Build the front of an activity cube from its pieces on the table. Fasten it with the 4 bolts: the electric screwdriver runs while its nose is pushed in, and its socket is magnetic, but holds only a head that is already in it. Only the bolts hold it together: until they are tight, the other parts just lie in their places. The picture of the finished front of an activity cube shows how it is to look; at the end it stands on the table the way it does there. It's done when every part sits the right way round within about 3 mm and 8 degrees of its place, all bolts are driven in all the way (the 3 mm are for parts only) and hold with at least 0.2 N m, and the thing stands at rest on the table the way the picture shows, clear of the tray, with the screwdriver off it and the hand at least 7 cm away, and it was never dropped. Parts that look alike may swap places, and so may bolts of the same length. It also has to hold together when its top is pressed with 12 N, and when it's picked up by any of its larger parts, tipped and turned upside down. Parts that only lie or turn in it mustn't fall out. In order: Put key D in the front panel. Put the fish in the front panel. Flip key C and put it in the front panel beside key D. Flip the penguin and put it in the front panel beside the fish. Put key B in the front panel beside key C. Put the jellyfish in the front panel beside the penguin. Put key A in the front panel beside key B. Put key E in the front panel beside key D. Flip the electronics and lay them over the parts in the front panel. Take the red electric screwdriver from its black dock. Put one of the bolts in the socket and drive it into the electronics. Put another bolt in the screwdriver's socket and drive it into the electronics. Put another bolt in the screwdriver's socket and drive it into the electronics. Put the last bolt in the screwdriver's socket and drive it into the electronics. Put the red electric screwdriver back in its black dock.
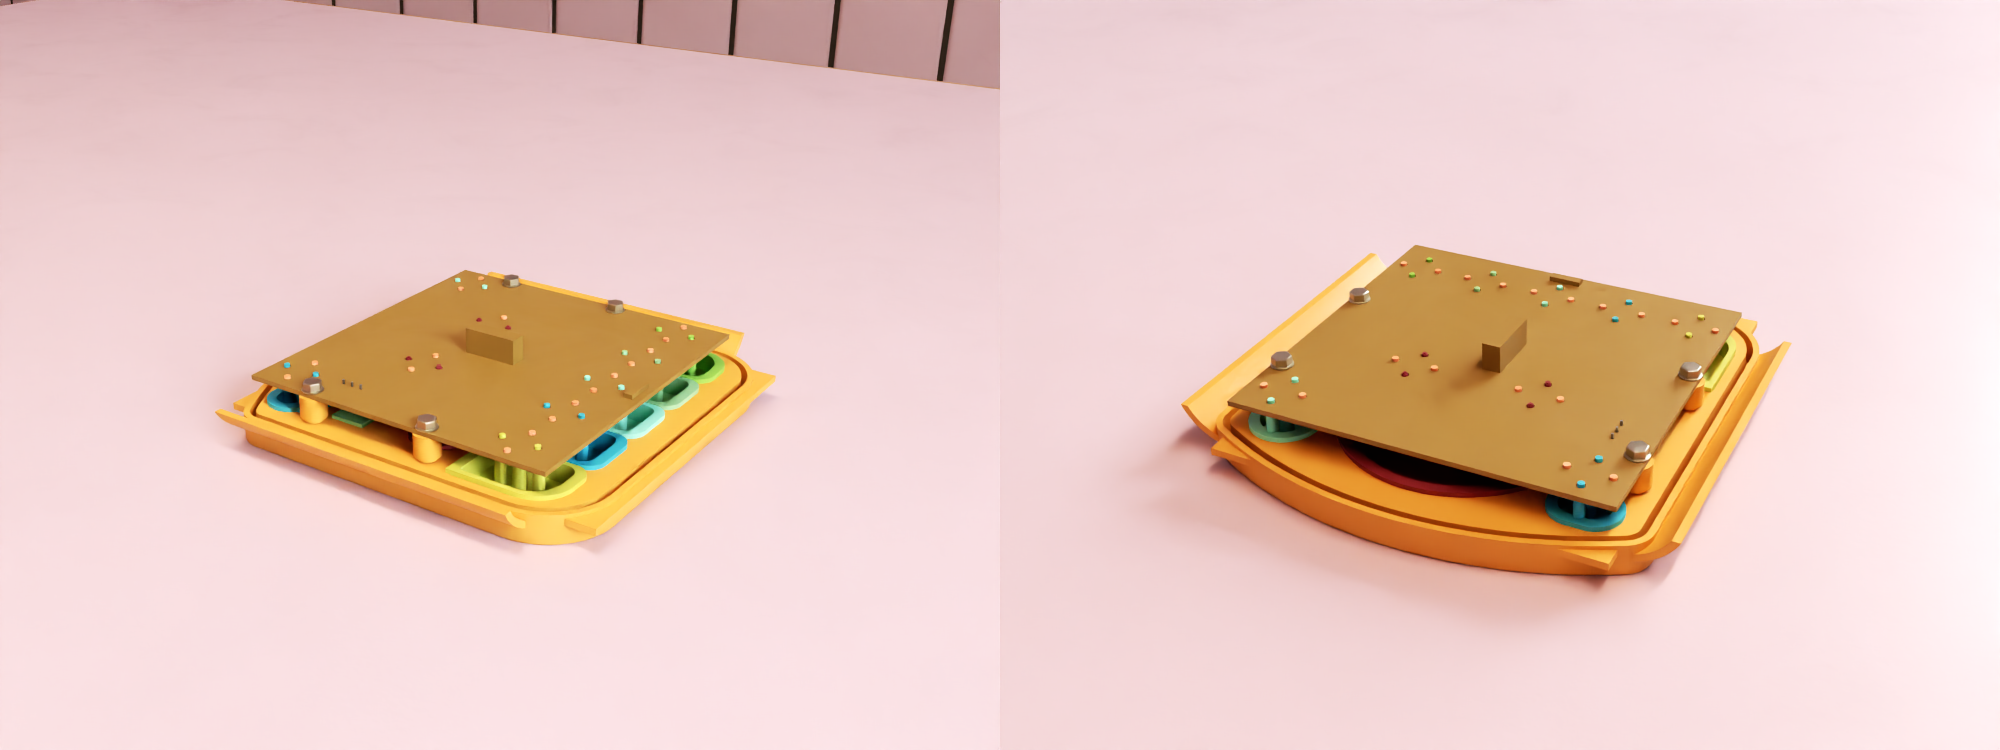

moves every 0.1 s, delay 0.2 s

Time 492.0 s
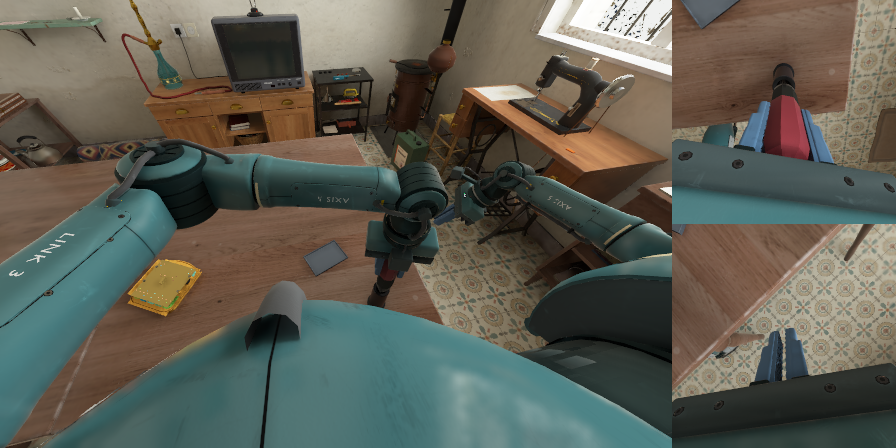C551 R574629358456588515532500595006e619567279 L526605304500600499599500485034e451545302

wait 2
L500500500
L500502500
L500504500
L500504500
L500504500
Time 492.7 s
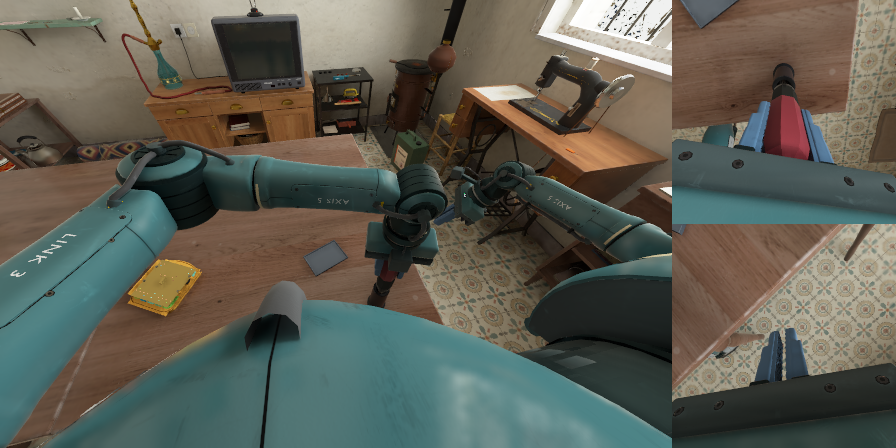C551 R574629358456588515532500595006e619567279 L526605304500600499599500485034e451545302

L500504501
L500504501
L500504500
hold
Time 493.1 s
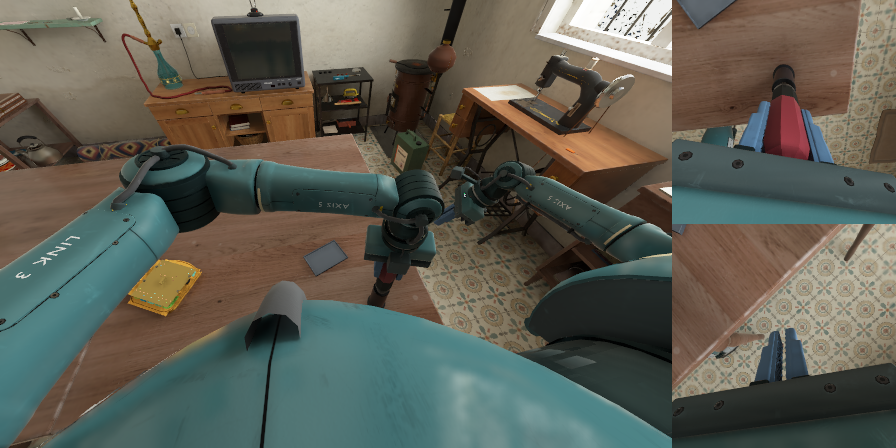C551 R574629358456588515532500595006e619567279 L526608305500600499599500485034e451546302

L500499500
hold
hold
L500499499
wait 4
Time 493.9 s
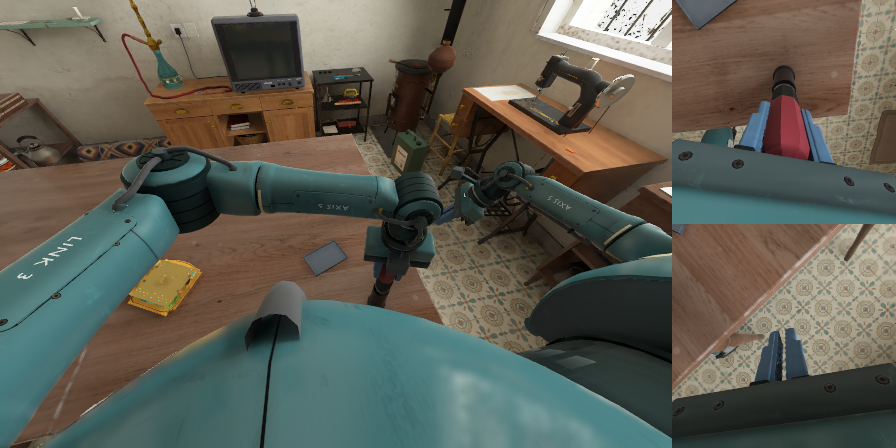C551 R574629358456588515532500595006e619567279 L526608305500600500599500485034e451546302

hold
L500500499500500500523
hold
hold
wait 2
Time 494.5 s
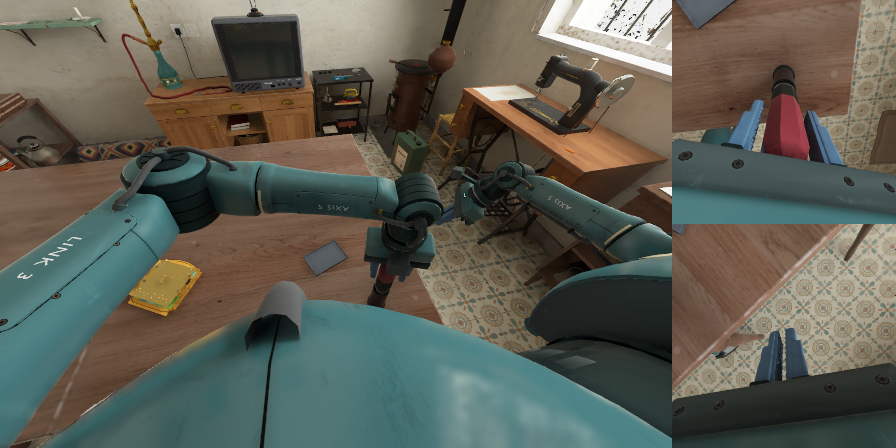C551 R574629358456588515532500595006e619567279 L526608304500600500599500485052e451546302

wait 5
L500497500
L500491500
L500484500
L501476500
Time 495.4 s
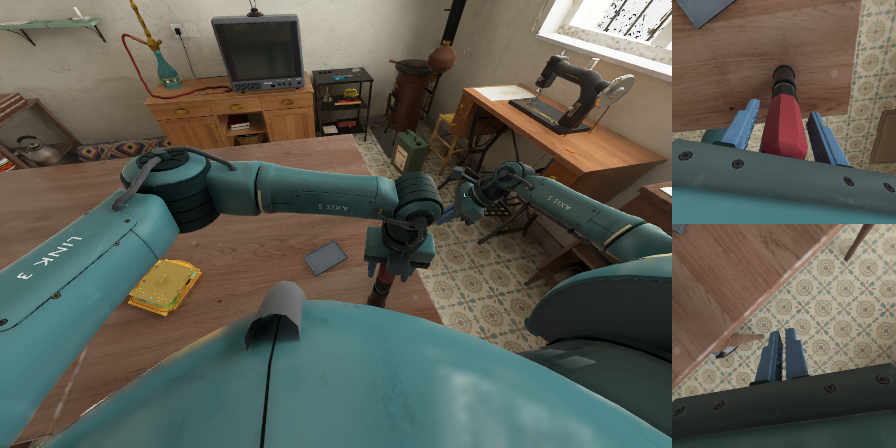C551 R574629358456588515532500595006e619567279 L526608304500600500599500485057e451546302

L501471500
L500468500
L499467500
L499470500
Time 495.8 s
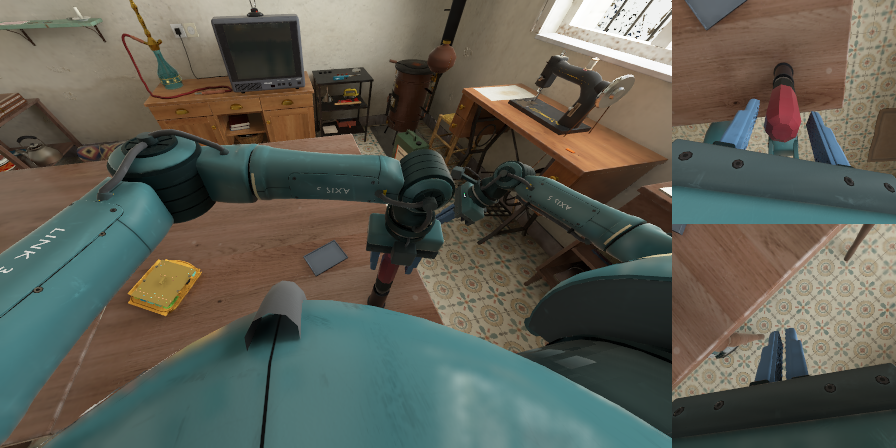C551 R574629358456588515532500595006e619567279 L526598304500600500599500485057e451541302

L500475500
L500481500
L500489501
L500495500
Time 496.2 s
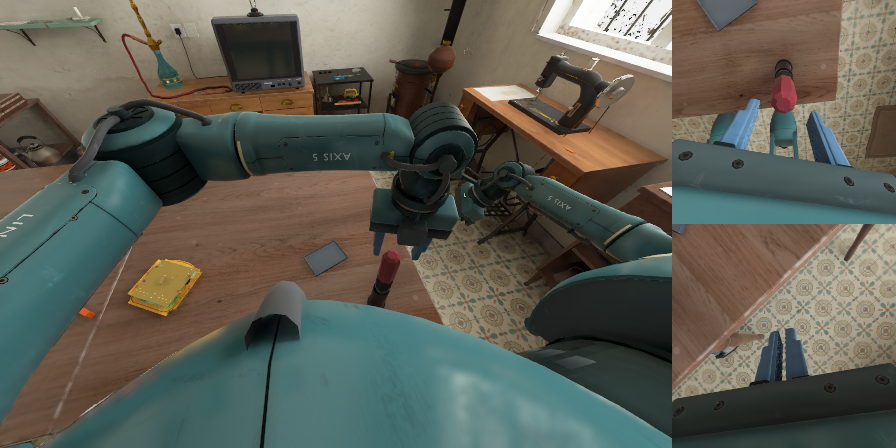C551 R574629358456588515532500595006e619567279 L526585304500600500599500485057e451534302

hold
hold
hold
hold
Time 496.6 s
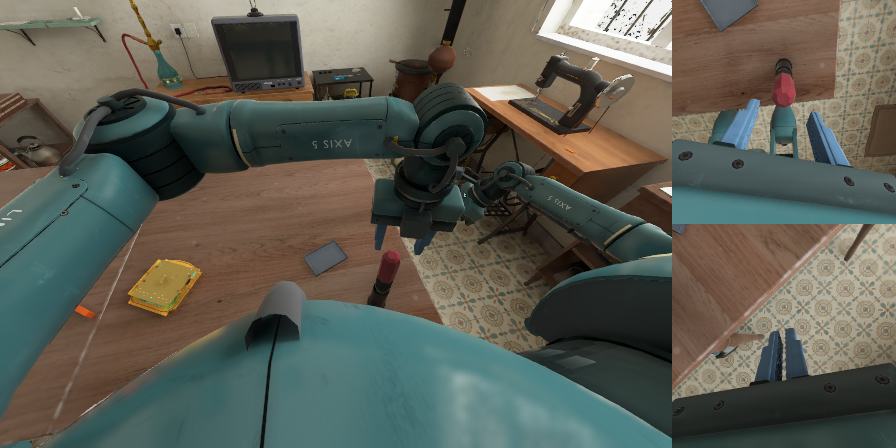C551 R574629358456588515532500595006e619567279 L526582304500600500599500485057e451533302

hold
hold
hold
hold
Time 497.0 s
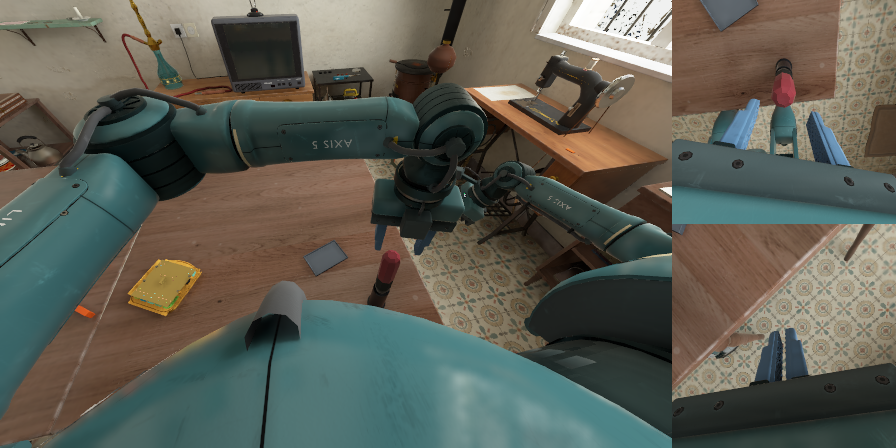C551 R574629358456588515532500595006e619567279 L526582304500600500599500485057e451533302

hold
hold
hold
hold
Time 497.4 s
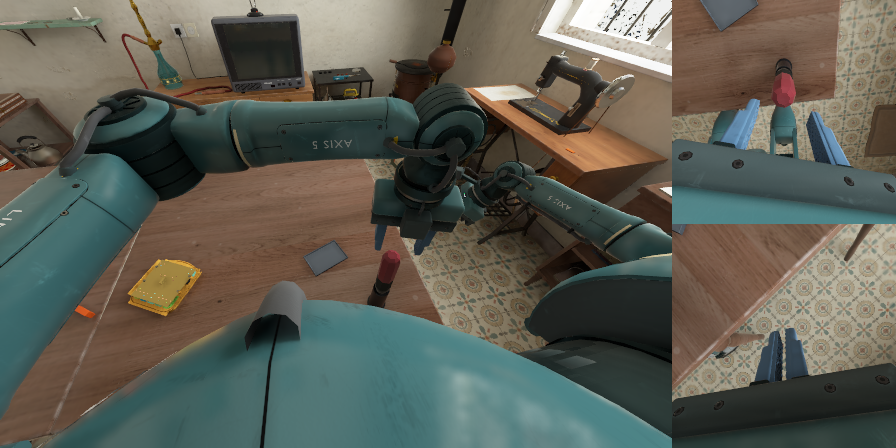C551 R574629358456588515532500595006e619567279 L526582304500600500599500485057e451533302

done
